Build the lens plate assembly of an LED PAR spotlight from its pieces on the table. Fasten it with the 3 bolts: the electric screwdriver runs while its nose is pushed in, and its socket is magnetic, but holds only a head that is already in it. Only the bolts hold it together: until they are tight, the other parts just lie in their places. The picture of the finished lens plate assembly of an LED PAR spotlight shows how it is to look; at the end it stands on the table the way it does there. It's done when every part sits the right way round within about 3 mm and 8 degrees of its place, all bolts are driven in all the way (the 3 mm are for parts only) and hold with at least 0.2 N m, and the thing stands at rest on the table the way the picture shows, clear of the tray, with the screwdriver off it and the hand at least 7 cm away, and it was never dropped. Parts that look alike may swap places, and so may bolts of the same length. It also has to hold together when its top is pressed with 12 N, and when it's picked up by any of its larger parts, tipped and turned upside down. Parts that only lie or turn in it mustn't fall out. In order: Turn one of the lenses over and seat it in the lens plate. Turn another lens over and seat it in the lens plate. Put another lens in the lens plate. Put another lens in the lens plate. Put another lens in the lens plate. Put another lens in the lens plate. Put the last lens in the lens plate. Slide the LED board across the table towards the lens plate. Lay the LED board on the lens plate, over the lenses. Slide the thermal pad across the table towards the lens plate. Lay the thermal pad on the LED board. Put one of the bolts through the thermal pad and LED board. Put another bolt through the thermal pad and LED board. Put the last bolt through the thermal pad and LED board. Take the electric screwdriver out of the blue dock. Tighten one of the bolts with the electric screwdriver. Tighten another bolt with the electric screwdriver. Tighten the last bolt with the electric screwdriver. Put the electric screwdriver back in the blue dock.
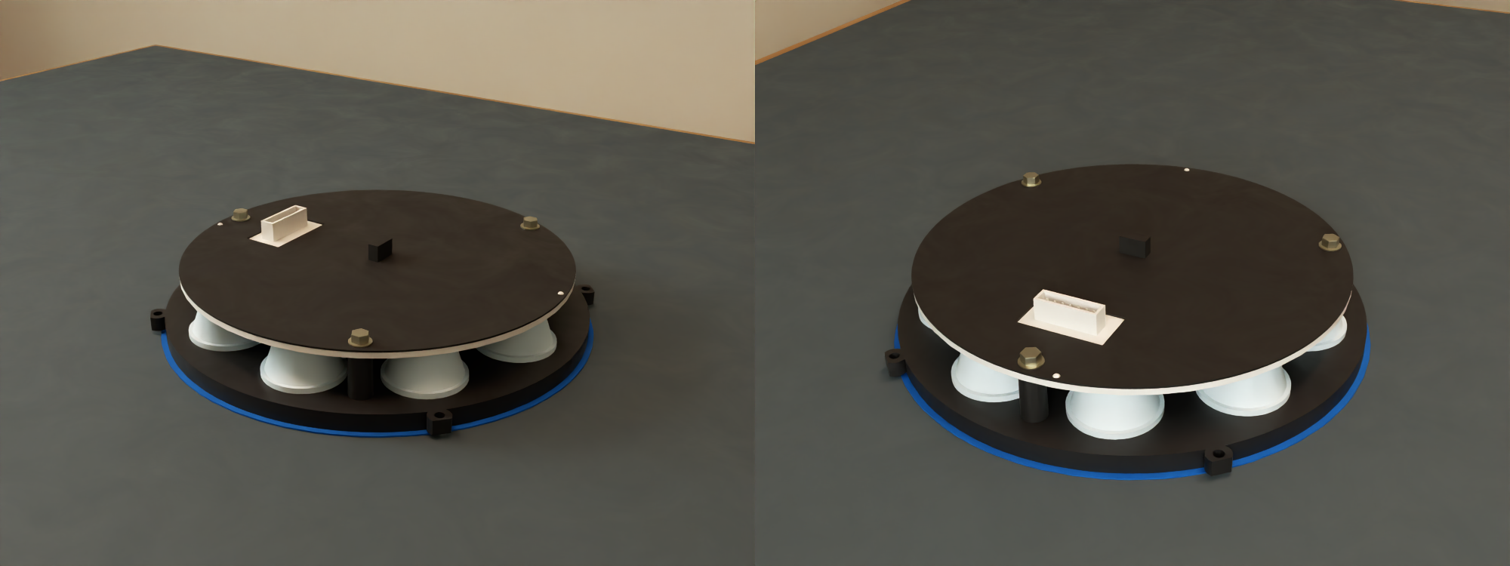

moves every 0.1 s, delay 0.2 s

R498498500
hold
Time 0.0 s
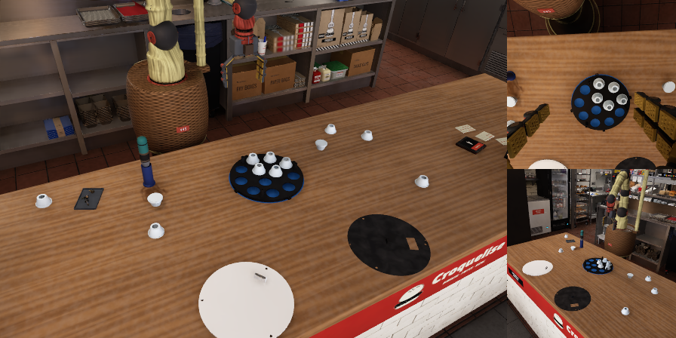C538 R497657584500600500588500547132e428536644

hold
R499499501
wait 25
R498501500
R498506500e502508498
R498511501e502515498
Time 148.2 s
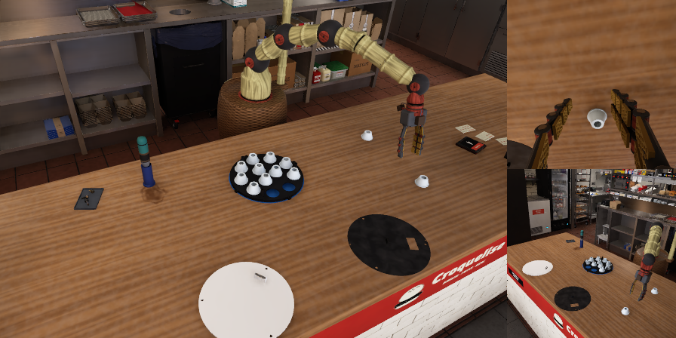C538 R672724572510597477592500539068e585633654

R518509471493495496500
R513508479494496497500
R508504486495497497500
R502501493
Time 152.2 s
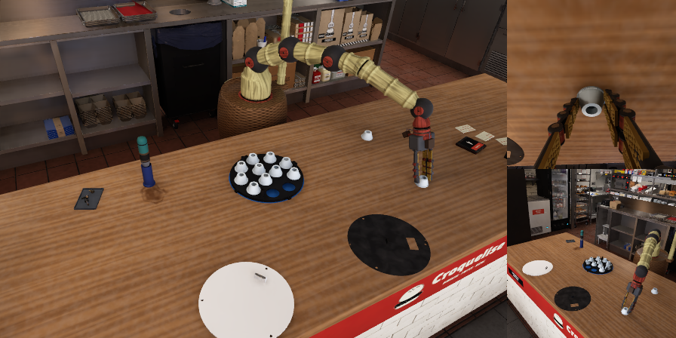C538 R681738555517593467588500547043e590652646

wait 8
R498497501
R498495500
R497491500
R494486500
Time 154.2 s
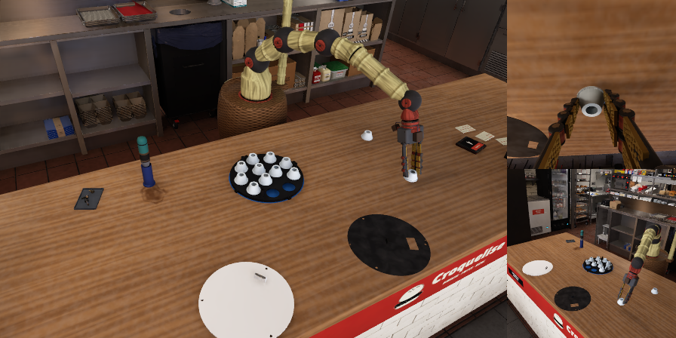C538 R661729552517592466590500544042e577631648

R452493494500503501500
R453494494500503501500
R453495494500503500500
R452497494500503500500
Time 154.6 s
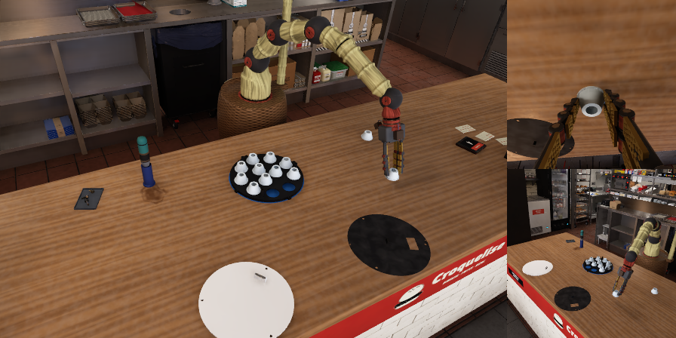C538 R642727550516593465592500540042e566621649

R452497495500503501500
R453495495
R453493494500502501500
R452493495501503500500
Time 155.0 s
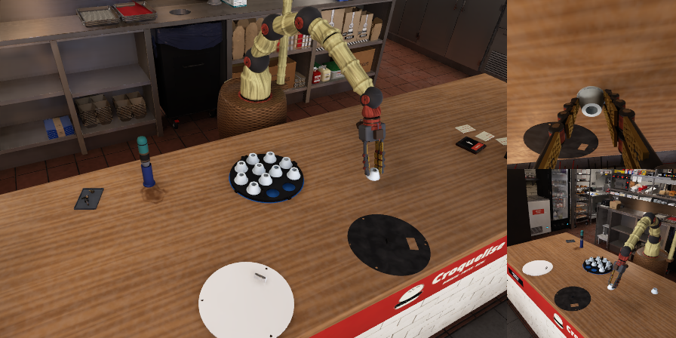C538 R622726549514593465593500536042e556614650

R452494495501503500500
R451494494500503501500
R451496494500503501500
R452497493500503500500
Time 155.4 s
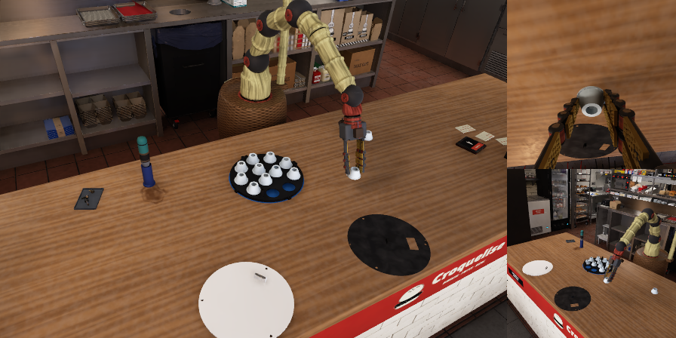C538 R599724547513593465594500533042e546608652

R453499493500503500500
R453500494500503501500
R453500494500503501500
R453498493
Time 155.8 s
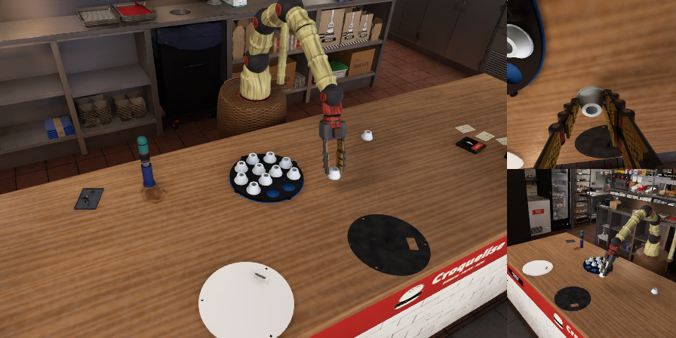C538 R582724545512593464596499529042e537605653

R453497493500502500500
R453497492500503500500
R455499493500503501500
R460503494500503501500
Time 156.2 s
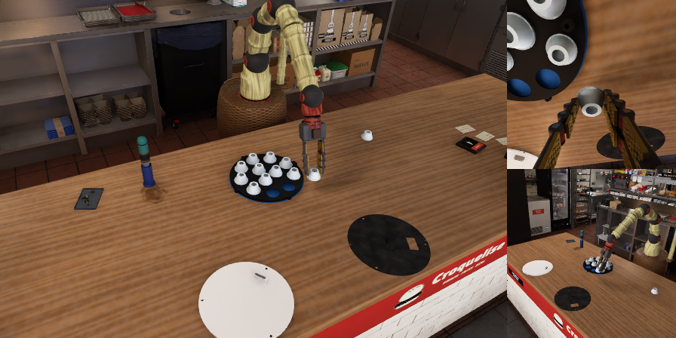C538 R562724542511593464596499526042e528603653

R467506495
R477508497
R486509499500501500500
R494508500
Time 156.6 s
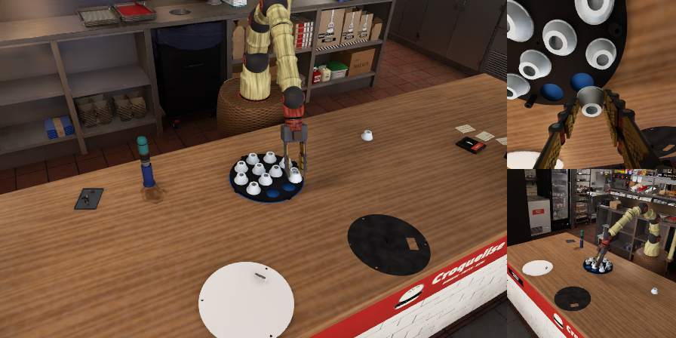C538 R546726540509593464597500523042e523603651

R498505501
R500501501
R500499501
hold
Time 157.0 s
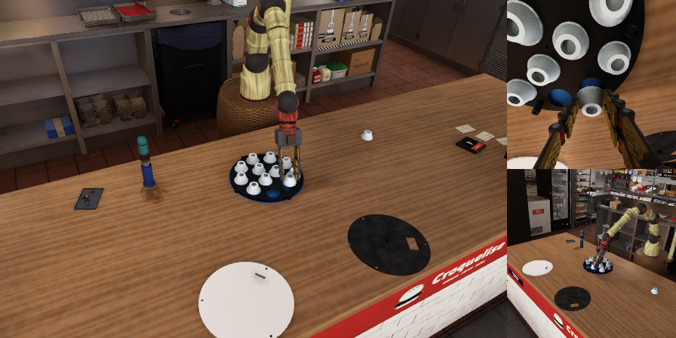C538 R544730540509593464597500522042e522605650

hold
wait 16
R500500502
R500503503502500501500
R500507503504500502500
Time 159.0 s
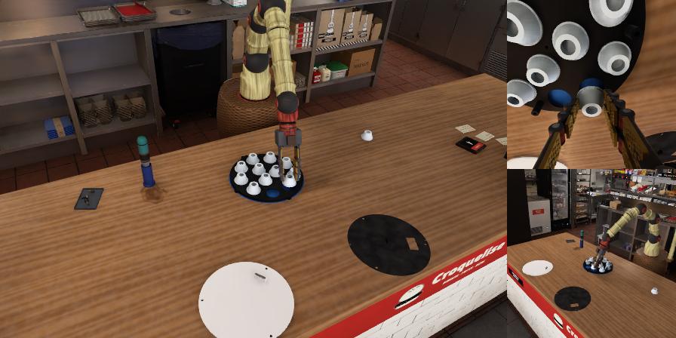C538 R544730540509593464597500522042e522605650

R500509502505500501500
R500509503504500501500
R499505502
R500501502
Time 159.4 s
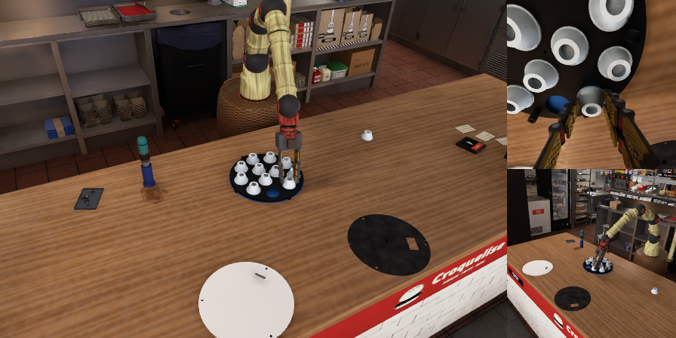C538 R544734540507595470597500523042e523607646

R500500501
R501500499499500500500
R500499498
R500499498499500499500
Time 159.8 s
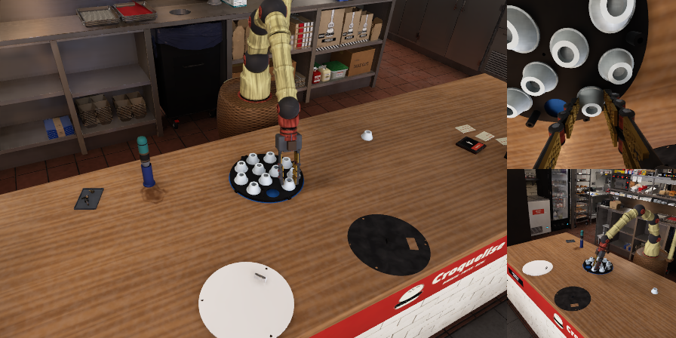C538 R544735540507595469597500522042e523608646

R500499499498500499500
R500499500497500499500
R500500500496500499500
R500499500497500499500
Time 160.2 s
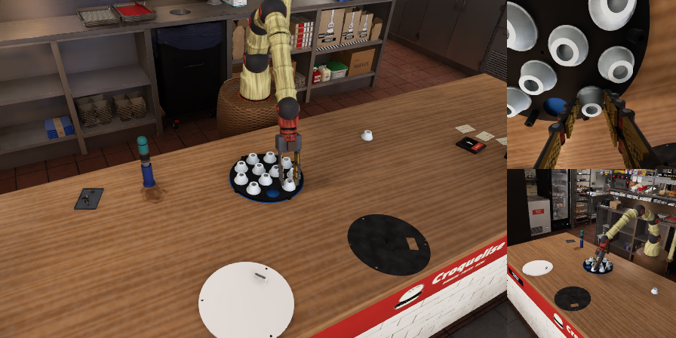C538 R544735540508594467597500523042e523608646

R500499500498500500500
R500499500498500500500
hold
hold
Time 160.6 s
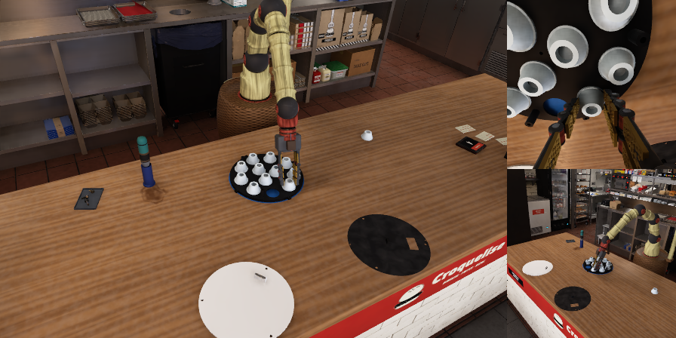C538 R544736540508593464597500523042e523607647

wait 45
R500499500500500500514
R500499500500500500513
hold
hold
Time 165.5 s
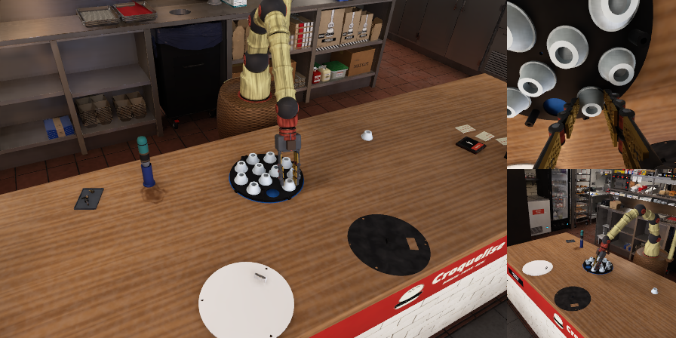C538 R544736540508593464597500523042e523607647

hold
hold
R499496502
R499494502
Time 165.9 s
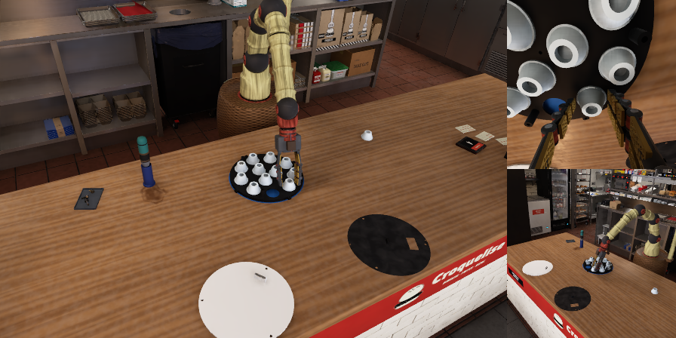C538 R544736540508593464597500523055e523607647

R499490502
R501485504
R504480508500500500513
R511480514501499500500
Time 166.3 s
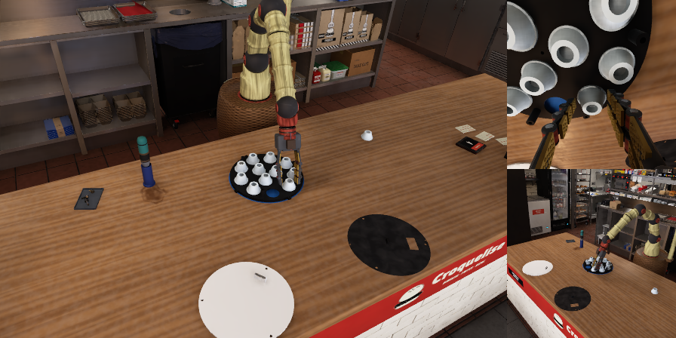C538 R544734540508593464597500523055e523605649

R518484521502499500500
R524489526503498501500
R528493530503498501500
R531495534504498501500
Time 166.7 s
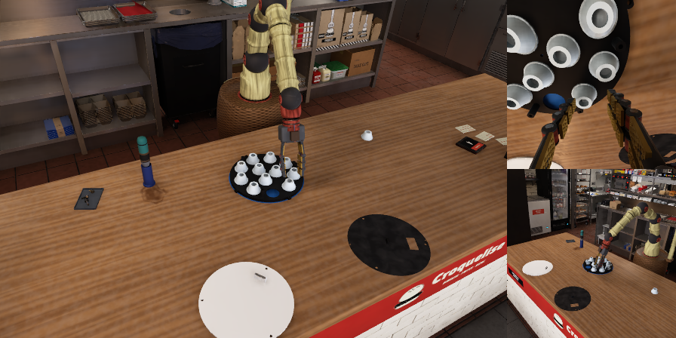C538 R550727547509594466597500524055e525601655

R532496536504497501500
R533497536504497501500
R533498536504497501500
R533498535504497501500
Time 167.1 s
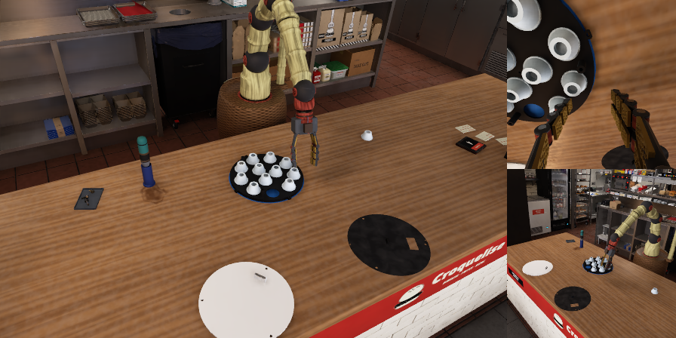C538 R563725560508595471596500527068e530598662

R532498534504497501500
R532499534504497501500
R533498534504497500500
R534499536505498500500
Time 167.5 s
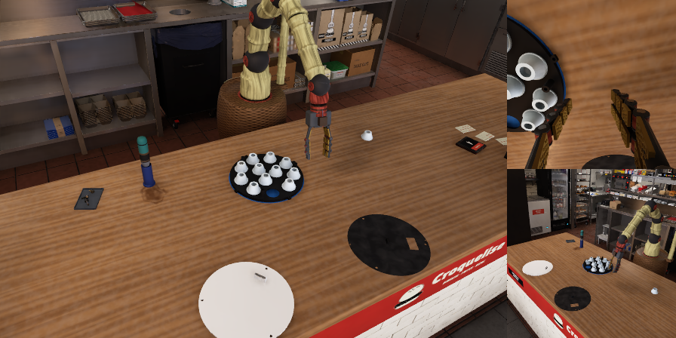C538 R578725574507597476595501531068e535596668

R534499537505498501500
R533499536504497501500
R534498535504497501500
R534498535504497501500
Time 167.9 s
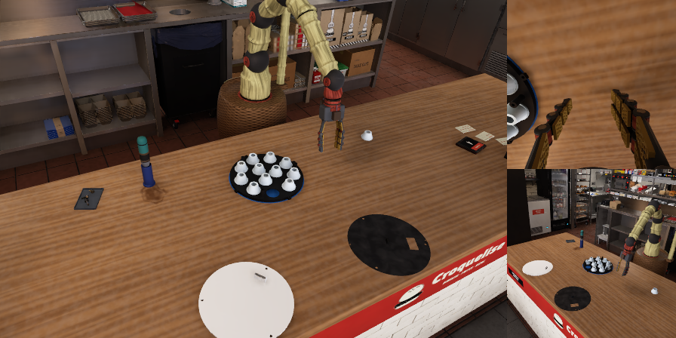C538 R593725589506598482594501534068e541595672

R535499535504497500500
R533499534504497500500
R531499534504498501500
R532500534504498501500
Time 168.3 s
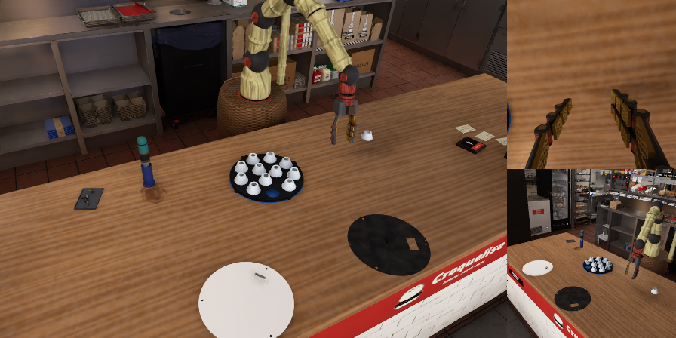C538 R609725603505599487592501538068e548596676

R533502534504497501500
R533502533504497501500
R533501532504497501500
R533502532504498501500
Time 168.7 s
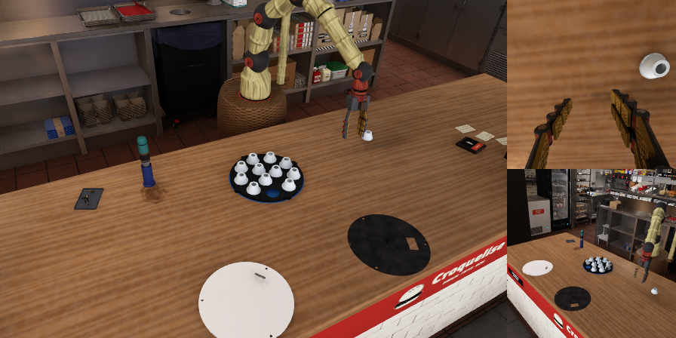C538 R623726617503600492591501542068e556598679

R533503532504498501500
R530504532504498500500
R525502528503498500500
R516500520502498500500
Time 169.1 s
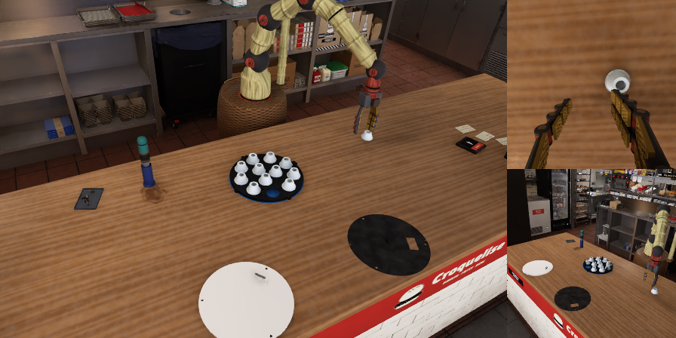C538 R638728630500600497589501545068e565601681

R508499511
hold
R500498501
hold
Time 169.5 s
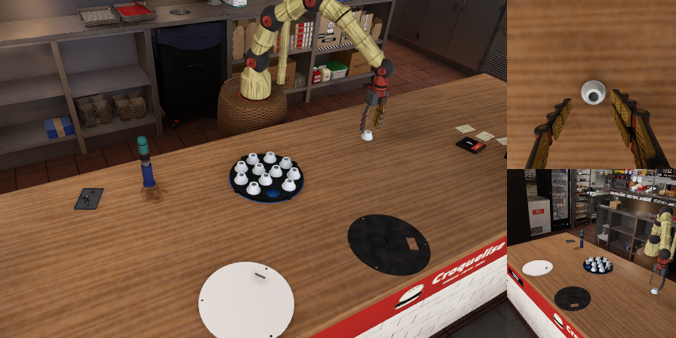C538 R645729637500600499588500547068e568603682

hold
hold
hold
hold
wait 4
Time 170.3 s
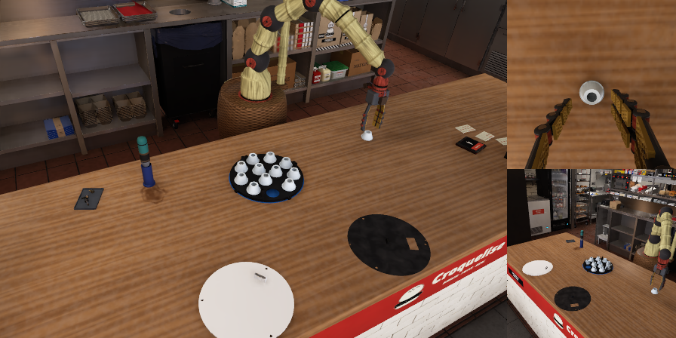C538 R645729637500600499588500547068e568603682

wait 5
R499500500
R499502500
R499506501
R498510501
R498512500501500500500
R498513500
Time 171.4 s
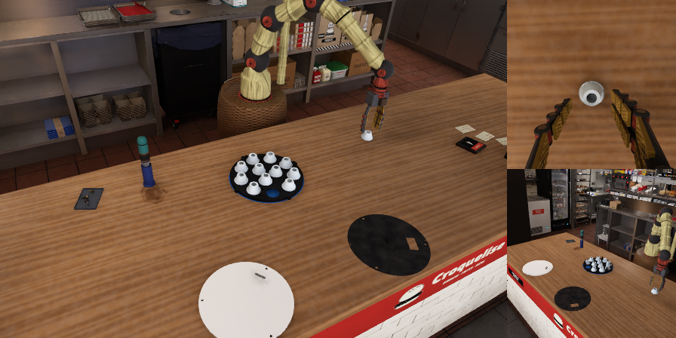C538 R645733637500600500588500547068e569604681

R498511500
R498509501
R498505501
R498503501
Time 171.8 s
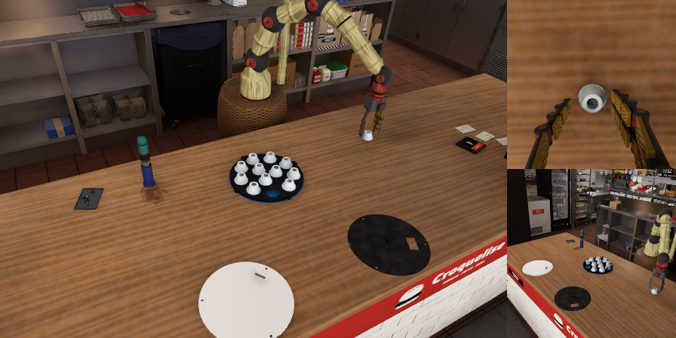C538 R645737637500600500588500547068e571606680

R498501501
hold
hold
R499498500500500500460
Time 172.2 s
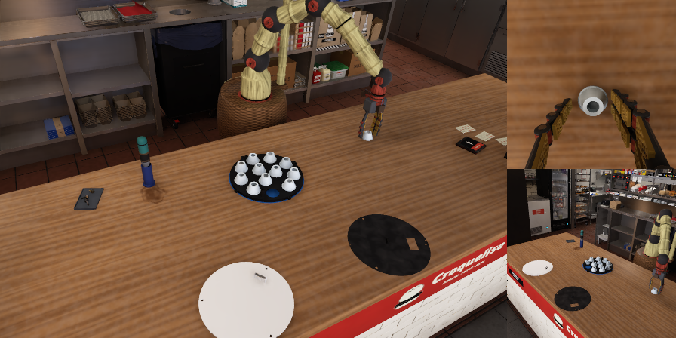C538 R645739637500600500588500547068e571607680

R499498500500500500460
R499498500500500500460
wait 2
R499498501500500500463
hold
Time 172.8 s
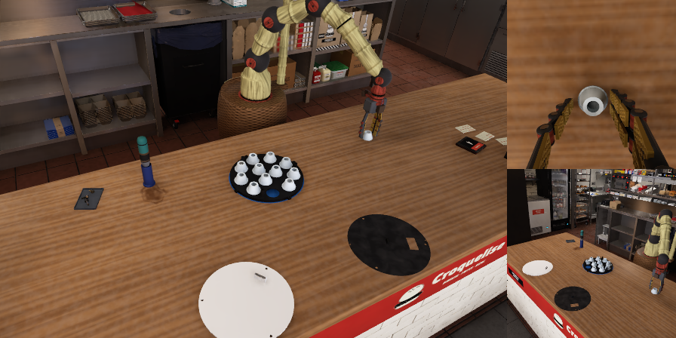C538 R645739637500600500588500547055e571607680

hold
hold
hold
hold
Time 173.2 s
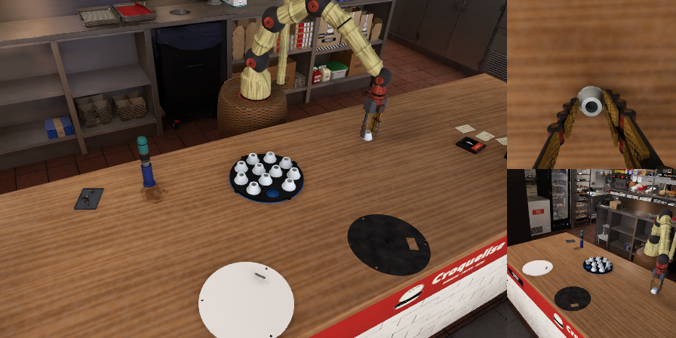C538 R645739637500600500588500547044e571607680

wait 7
R498496500
R498492500
R496488498
R492484495500499500500
R484483487500498500500
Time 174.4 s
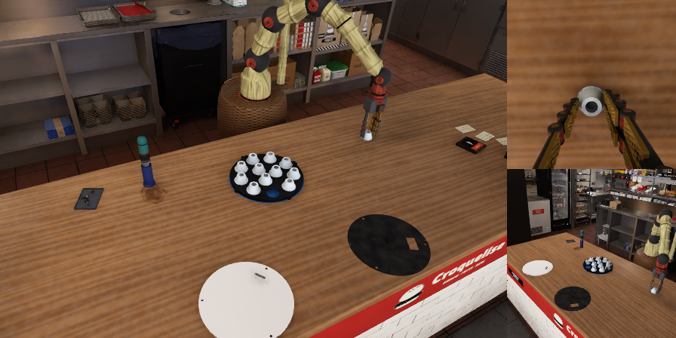C538 R645737637500600500588500547043e570606680

R477482480500497500500
R471486472500496500500
R468490466499495500500
R465492463499495500500
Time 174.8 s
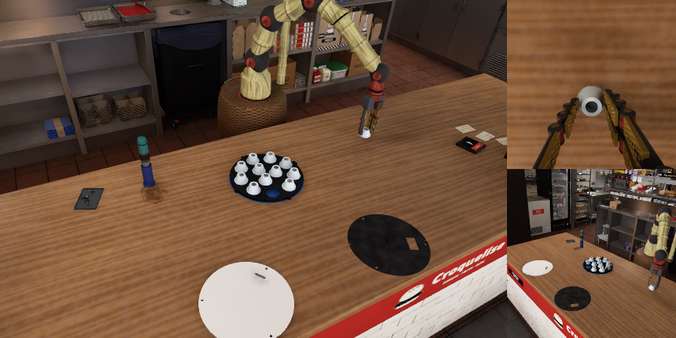C538 R637731631500600501587499550043e563602679

R462492463500495501500
R459493463500495501500
R459497463499495501500
R460497463499495500500
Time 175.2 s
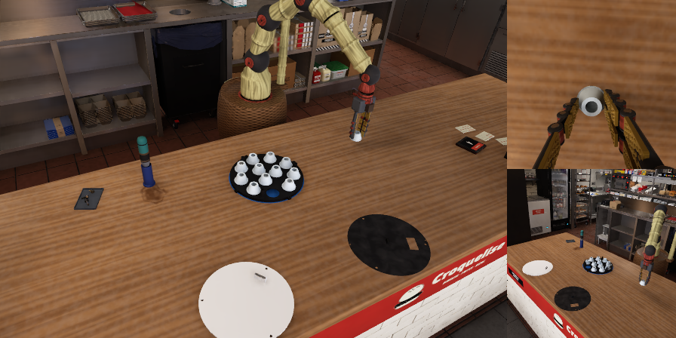C538 R622728616500600501583499556043e555600673

R461496462499495500500
R462494460499495501500
R463493459499495501500
R463493461499495501500
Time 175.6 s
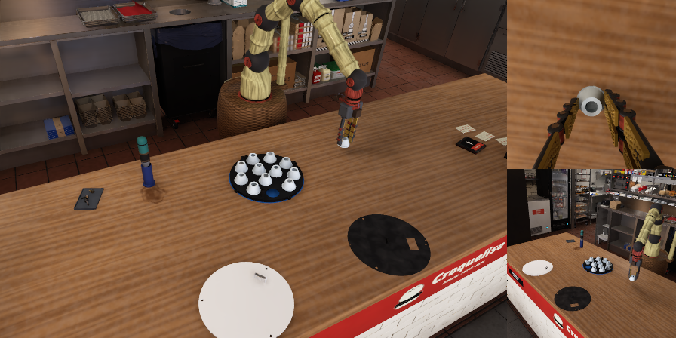C538 R605727600501600501578499562043e548599667

R462493463499495501500
R461494463500495501500
R461495462500495500500
R460496462499495500500
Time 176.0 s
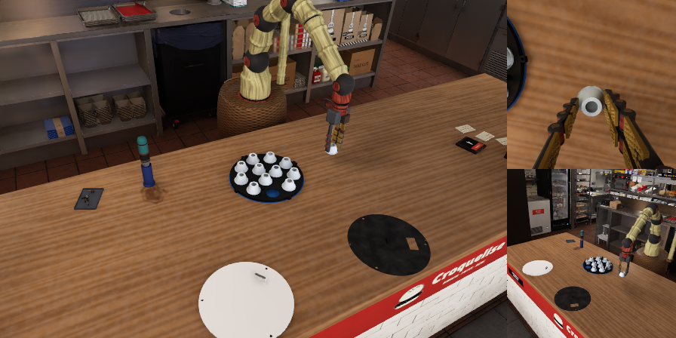C538 R589725584500600500573500568043e542600660

R459497463499495500500
R459497463499495501500
R459499462499495501500
R461498461499495501500
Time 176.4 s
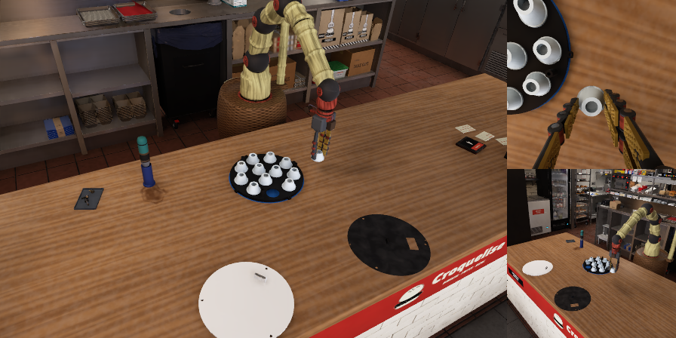C538 R571724569501600501568499573043e535603652

R461497463499495500500
R461496464499495500500
R461497465499496500500
R463498464499496501500
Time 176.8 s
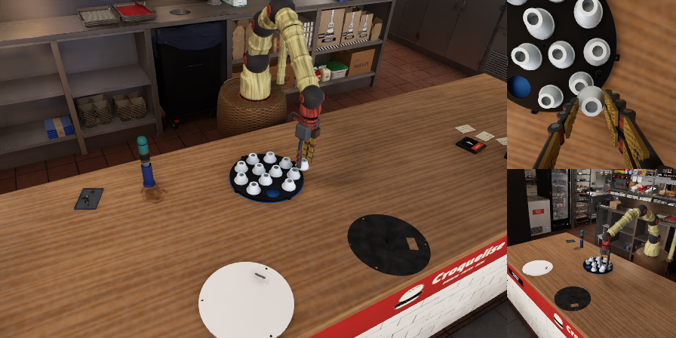C538 R554724553501600500562499578043e528608643

R464498463499495501500
R466501465499495501500
R468505469499496500500
R476509477499497500500
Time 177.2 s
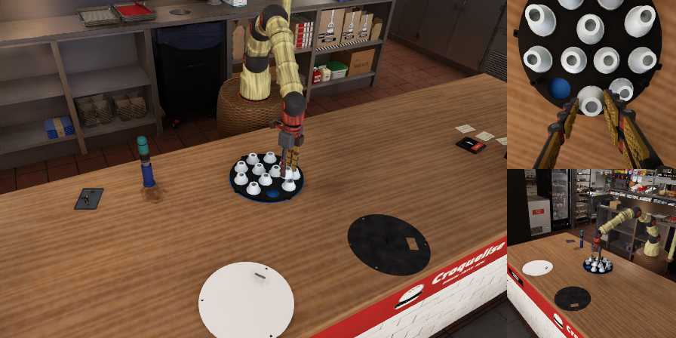C538 R538724538500600500557500582043e522615633

R485510486499498500500
R494508494499499501500
R499505499
R501503502
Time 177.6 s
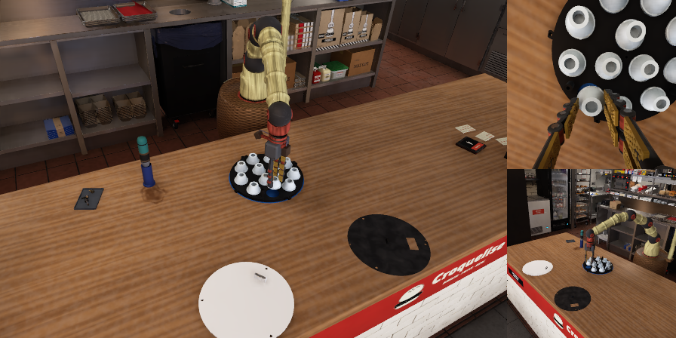C538 R528728529501600500553499584043e519621628

hold
hold
hold
hold
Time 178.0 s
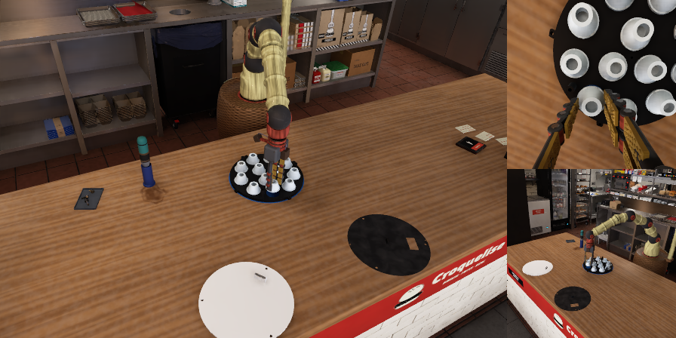C538 R528730529500600500553500585043e519622627

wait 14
R500499501
R500503502501500502500
R499506502502500504500
R500509502502500504500
R501508501502500503500
R500506501501500502500
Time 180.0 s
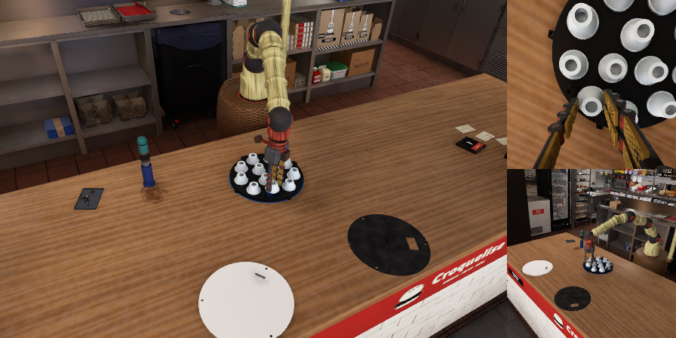C538 R528732529497600502553500585043e520624625

R500502500
R501500501
R503500501
R503500500499500499500
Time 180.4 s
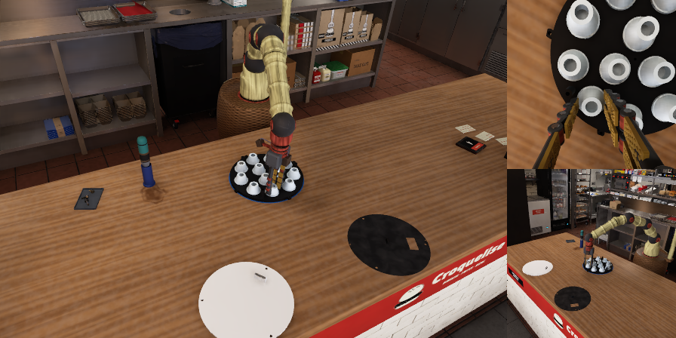C538 R528735529494600504553500585043e521626624

R503500499
R502500500499500498500
R501500501499500498500
R501500501498500497500
